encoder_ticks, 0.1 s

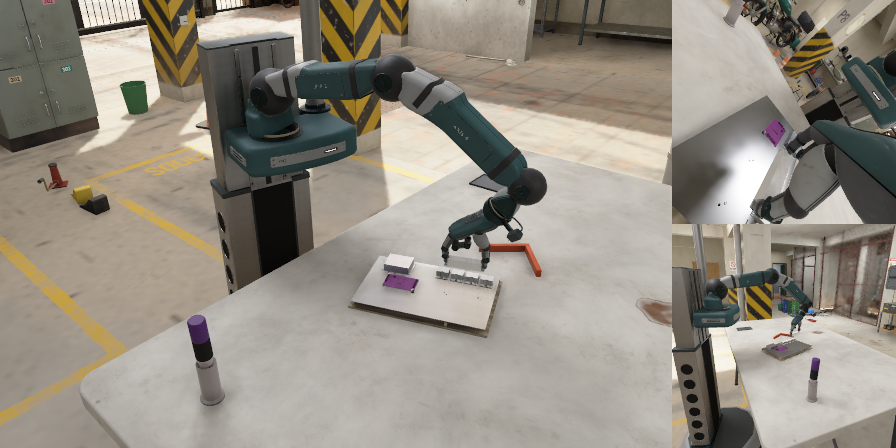R joints -29 72 56 90 165, 522 247 113, -10 12 -99, -76 -65 0, 46, tips 15 6 125, 15 88 126, 6 45 63. Torso joints 716. Base. Camera 1360 -511 815, -78 40 -48, 48 88 -4
1722,2868,2682,3072,3929,46,15,6,125,15,88,126,6,45,63,716,0,0,2048

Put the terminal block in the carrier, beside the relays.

1743,2866,2685,3070,3930,31,16,13,125,16,80,126,6,45,63,716,4,0,2089
